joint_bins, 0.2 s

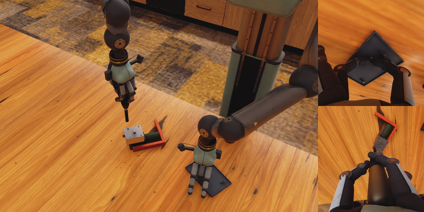R joints 101 41 -124 96 -65 5 64, 537 -287 997, -1 -3 -100, 19 98 -3, 26, tips 0 -9 144, 23 2 146, 0 34 146, -23 -1 145. L joints 32 5 -44 57 -60 -64 112, 518 45 764, 5 2 -100, -96 -27 -5, 3, tips 0 12 129, 23 -102 129, 0 -9 131, -23 -103 129. Torso joints 882. Base. Camera 1121 245 1679, -61 -39 -69, -54 84 0

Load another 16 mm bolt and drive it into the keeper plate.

128 128 128 128 128 128 128 21 128 128 128 128 128 128 128 128 128 128 128 128 128 128 128 128 128 128 128 1 128 126 128 128 128 128 128 131 128 128 128 128 128 128 128 128
